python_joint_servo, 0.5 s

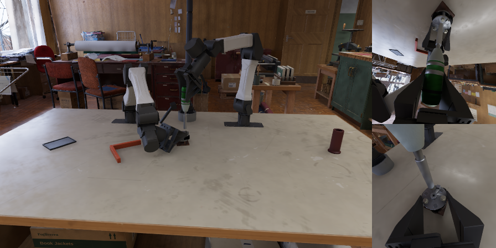R joints 25 49 80 77 37 59, 323 -2 52, -57 62 -54, 73 68 0, 56. L joints 50 -8 104 38 91 2, 307 13 198, 48 -53 -69, 74 67 -1, 36. Camera 1361 104 476, -94 -8 -35, -8 100 0
right.servo_j([0.436, 0.849, 1.395, 1.344, 0.639, 1.033])
right.gripper.move(0.056)
left.servo_j([0.865, -0.140, 1.819, 0.657, 1.592, 0.028])
left.gripper.move(0.036)

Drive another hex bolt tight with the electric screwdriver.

right.gripper.move(0.046)
left.servo_j([0.924, -0.222, 1.977, 0.450, 1.637, 0.042])
left.gripper.move(0.026)
